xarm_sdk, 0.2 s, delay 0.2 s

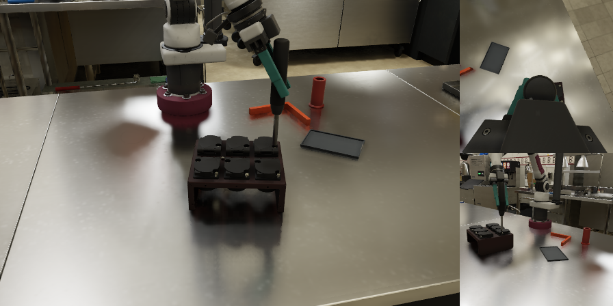R 471 143 227, 22 45 -87, 91 -41 2, 30. Camera 1201 -133 531, -84 19 -51, 22 98 1
arm.set_servo_cartesian([471.3, 143.4, 226.9, 178.8, -30.1, 66.5])
arm.set_gripper_position(320)

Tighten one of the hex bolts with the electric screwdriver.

arm.set_servo_cartesian([471.5, 144.8, 225.9, 178.8, -30.0, 66.5])
arm.set_gripper_position(6)
